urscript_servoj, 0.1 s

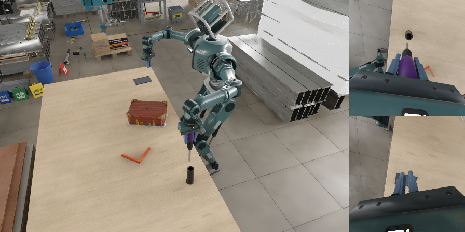R joints 73 69 -67 115 -93 98 -75, 401 -318 222, 0 0 -100, 87 49 0, 9. L joints 126 71 -124 55 -80 96 -108, 429 627 302, 0 -1 -100, 100 0 0, 34. Torso joints 402. Base. Camera 766 1414 1185, -24 -73 -65, -95 33 -2
servoj([1.2713, 1.2067, -1.1742, 2.0066, -1.6201, 1.7177, -1.3019]) # right
rq_move(234) # right
servoj([2.1908, 1.2342, -2.1711, 0.9655, -1.4000, 1.6824, -1.8855]) # left
rq_move(175) # left
set_torso([0.402])
set_base([0.000, 0.000, 0.0000])

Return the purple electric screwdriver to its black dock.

servoj([1.2707, 1.2078, -1.1741, 2.0060, -1.6199, 1.7167, -1.3034]) # right
rq_move(233) # right
servoj([2.1112, 1.1787, -2.1612, 0.7874, -1.3710, 1.6509, -2.0100]) # left
rq_move(255) # left
set_base([0.000, 0.000, -0.0001])
